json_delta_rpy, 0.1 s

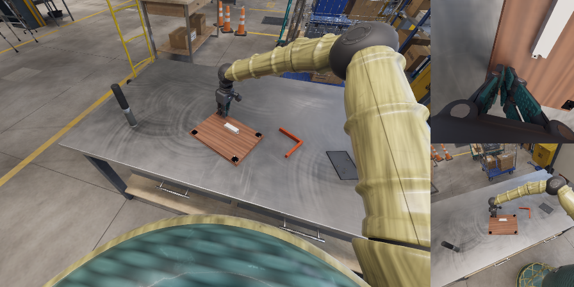R 858 114 39, 3 7 -100, -87 50 1, 6. Camera 126 14 663, 63 12 -77, 19 -98 0

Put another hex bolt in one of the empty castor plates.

{"arm": {"position": {"x": 0.2, "y": 0.2, "z": -1.9}, "grip": 0.00}}
